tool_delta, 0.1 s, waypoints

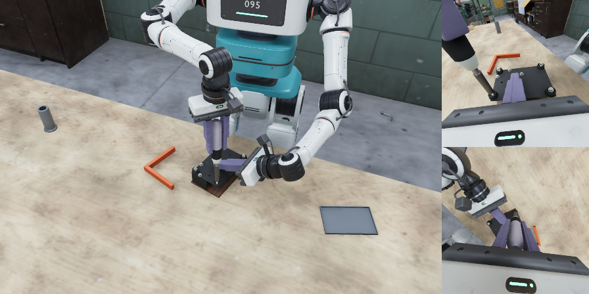R -16 710 759, -1 100 0, -93 -1 -37, 30. L -12 852 827, -75 45 48, 54 1 84, 0. Base. Camera 918, 0 68 73, 100 1 0

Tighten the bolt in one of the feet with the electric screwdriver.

R505499499501500501471 L492502503499498499500 B500500500
